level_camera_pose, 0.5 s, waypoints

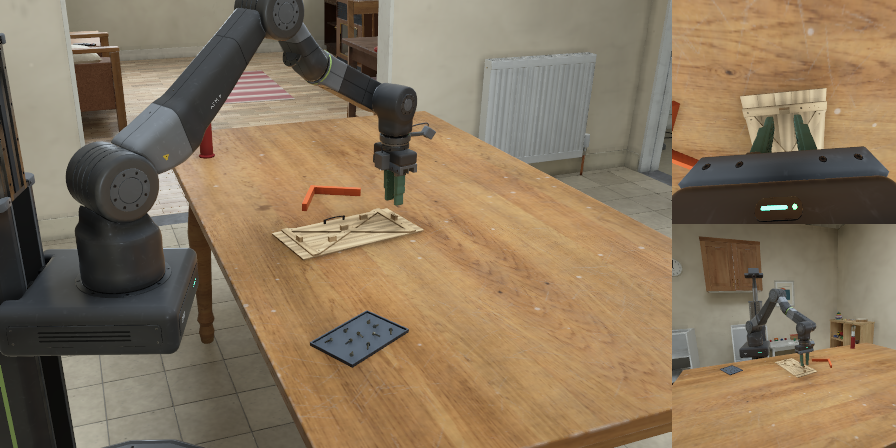R 136 594 1552, 2 100 0, 49 -1 -87, 28. Base. Camera 1420, 0 39 92, 100 0 0
R534648638502600500549499413028 B500500500

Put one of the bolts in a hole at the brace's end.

R533648631501600500543500410011
